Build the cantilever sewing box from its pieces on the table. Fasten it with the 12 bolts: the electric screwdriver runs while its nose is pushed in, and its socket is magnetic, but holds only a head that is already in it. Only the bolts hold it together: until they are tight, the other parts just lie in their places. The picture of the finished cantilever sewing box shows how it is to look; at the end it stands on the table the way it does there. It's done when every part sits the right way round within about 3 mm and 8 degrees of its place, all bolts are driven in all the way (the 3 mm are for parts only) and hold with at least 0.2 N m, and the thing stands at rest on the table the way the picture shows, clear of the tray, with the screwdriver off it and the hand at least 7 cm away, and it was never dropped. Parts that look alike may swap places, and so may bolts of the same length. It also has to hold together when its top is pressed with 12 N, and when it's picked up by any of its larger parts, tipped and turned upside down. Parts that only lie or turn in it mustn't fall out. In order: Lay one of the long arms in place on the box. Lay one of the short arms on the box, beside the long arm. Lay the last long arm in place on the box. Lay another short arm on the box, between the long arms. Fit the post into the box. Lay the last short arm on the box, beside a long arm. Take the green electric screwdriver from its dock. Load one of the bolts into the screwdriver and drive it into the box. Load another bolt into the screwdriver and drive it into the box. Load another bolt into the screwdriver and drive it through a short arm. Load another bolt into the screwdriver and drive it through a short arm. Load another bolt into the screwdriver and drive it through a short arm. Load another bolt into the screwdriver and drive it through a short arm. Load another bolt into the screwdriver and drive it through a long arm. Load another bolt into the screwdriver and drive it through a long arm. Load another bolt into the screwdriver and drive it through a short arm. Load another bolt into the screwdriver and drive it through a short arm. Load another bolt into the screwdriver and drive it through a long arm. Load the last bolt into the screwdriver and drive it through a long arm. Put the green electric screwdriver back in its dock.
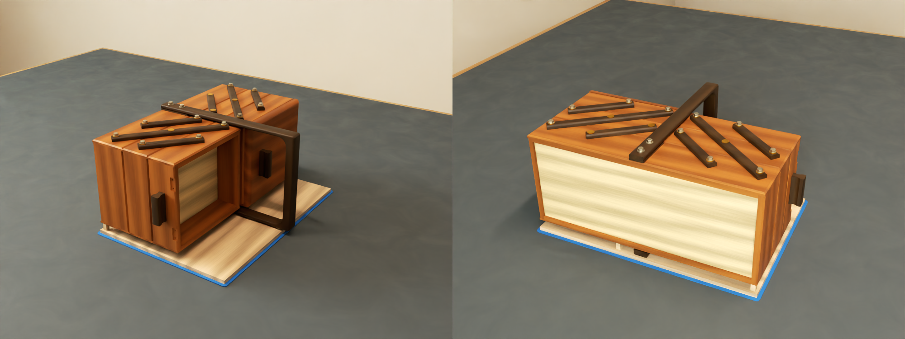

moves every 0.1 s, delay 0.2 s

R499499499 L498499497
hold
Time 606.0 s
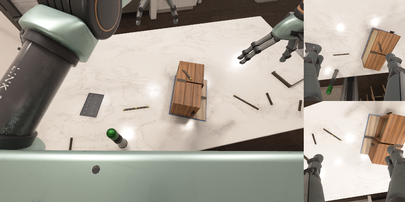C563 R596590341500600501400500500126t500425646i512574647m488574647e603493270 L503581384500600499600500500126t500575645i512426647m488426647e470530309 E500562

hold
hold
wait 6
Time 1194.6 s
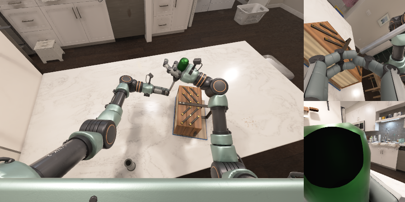C557 R511597365415484550551499586000t500505637i512469560m488468562e562630259 L521641359598517487503427432000t500505629i512496630m488496630e452611290 E500556

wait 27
Lt500500499i500500499m500500499
Lt500505500i500495500m500495500
Lt500510501i500491500m500491501
L500499498t500510501i500490500m500491501
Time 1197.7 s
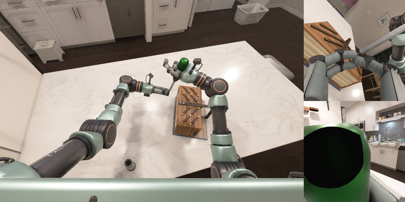C557 R511597365415484550551499586000t500505637i512469560m488468562e562630259 L521641359598517487503427432000t500505629i512496630m488496630e452611290 E500556

Li500493501
hold
hold
hold
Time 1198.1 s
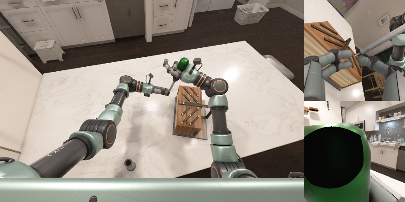C557 R511597365415484550551499586000t500505637i512469560m488468562e562630259 L521642359598517487503427432011t500515630i512487630m488487631e452611290 E500556

R500498498 L499499499
R500497498 L499500499
R500494498 L498501499
R500492498 L497503499
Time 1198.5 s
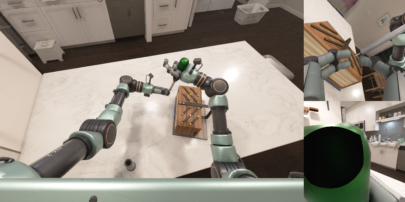C557 R511597365415484550551499586000t500505637i512469560m488468562e562630259 L521642359598517487503427432013t500516630i512486631m488486631e452611290 E500556

R500490498 L493505500
R501489498 L489505500
R506496498499498497500 L486504498505501501500
R512508498497495495500 L484503494511504501500t500499500i500501500
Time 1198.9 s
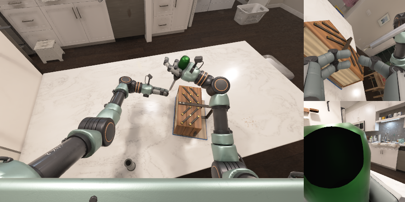C557 R512594365415484550551499586000t500505637i512469560m488468562e562629259 L519644360598517487503427432013t500516630i512486631m488486631e451610291 E500556

R519517498496492493500 L481504490517508502500
R525522499495491492500 L477506488522511503500
R525525498495491492500 L474508486524512504500
R522527496495492492500 L471509484525513504500m500501500
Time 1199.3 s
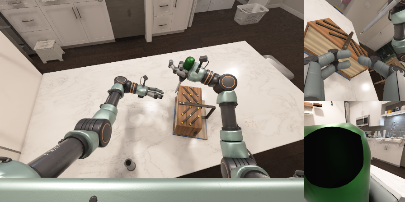C557 R517597364411491544545499590000t500505637i512469560m488468562e570628262 L513646358596521484500438421012t500515630i512486631m488486631e448611291 E500556

R514526495496494494500 L469510484525514503500
R505526497 L468511485526515503500t500499500
R499522498499499498500 L469511487525515503500
R499518498 L469511487524515503500
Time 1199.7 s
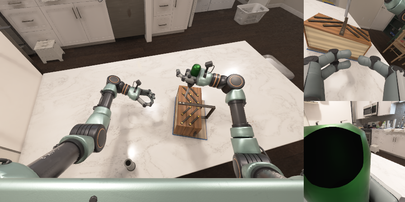C557 R526611363406502533534502594000t500505637i512469560m488468562e580624264 L499652350590536475484476404011t500515630i512487631m488486631e443615287 E500556

R499510498 L468511486525516503500
R499502498 L469511486524516503500i500501500m500501500
L468511486524517504500
L468511488523518504500
